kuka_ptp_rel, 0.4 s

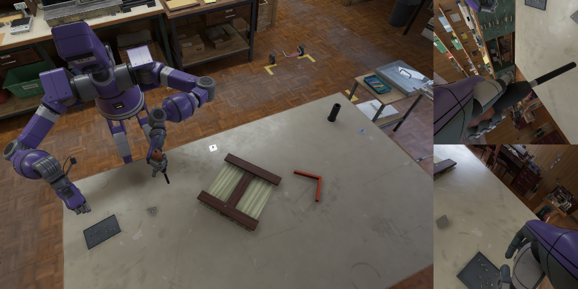R joints 82 53 -43 109 59 -76 22, 554 -216 175, 0 -1 -100, 94 34 0, 5, tips 17 33 107, 18 62 108, 6 44 74, -10 41 66. L joints 109 52 -74 120 26 -60 -16, 621 146 314, 86 39 -32, -38 92 9, 0, tips 65 -96 78, 22 -31 75, 5 -27 67, -11 -26 63. Torso joints 383. Base. Camera 1168 166 1119, -58 19 -79, 37 93 -5

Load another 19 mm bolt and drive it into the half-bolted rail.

R: PTP_REL {A1 -0.67, A2 1.48, A3 0.67, A4 2.00, A5 0.46, A6 0.18, A7 0.71}
R: GRIP(4.5)
L: PTP_REL {A1 0.33, A2 0.22, A3 0.25, A4 1.93, A5 -0.29, A6 -1.64, A7 0.57}
SET_base({forward 34.1, left 12.4, turn_left 0.00})
